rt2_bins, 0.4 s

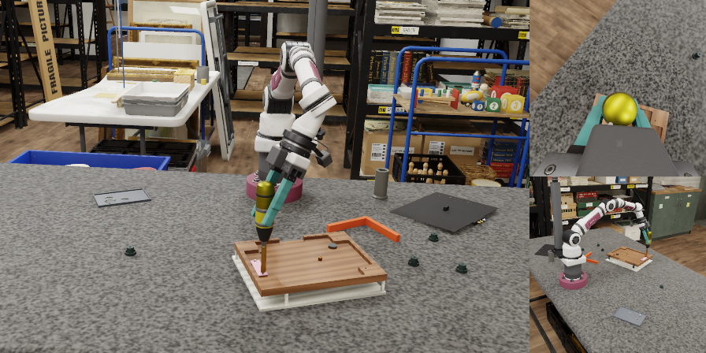R 584 -10 176, 23 -39 -89, -87 -50 0, 37. Camera 1596 27 608, -94 -3 -33, -5 100 4

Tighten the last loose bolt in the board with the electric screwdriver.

0 129 129 129 130 129 181 253
